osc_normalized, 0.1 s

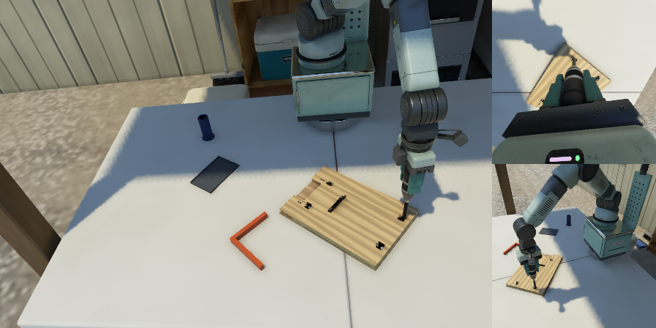R 508 161 921, 0 0 -100, 98 18 0, 36. Camera 1205 -51 1654, -72 -19 -67, -10 98 -16

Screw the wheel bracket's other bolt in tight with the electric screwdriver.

[0.000, 0.002, -0.002, 0.000, 0.000, 0.000, 1.00]
